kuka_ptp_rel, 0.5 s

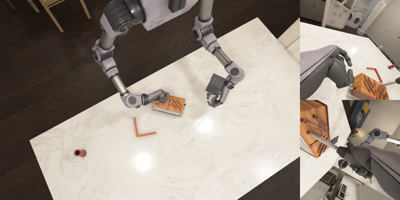R joints -21 19 94 -78 66 -8, 355 -143 252, 82 52 -23, -54 84 -6, 0, tips 63 97 78, 21 34 78, 5 29 63, -10 29 60, -27 40 72. L joints 5 1 91 58 -78 8, 443 67 203, -36 -81 -46, -93 29 22, 1, tips 15 -35 109, 22 -58 110, 5 -44 74, -11 -40 66, -27 -38 59. Torso joints 630. Base. Camera 572 -395 1358, -25 14 -96, 51 86 0

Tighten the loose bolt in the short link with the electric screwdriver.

L: GRIP(0.9)
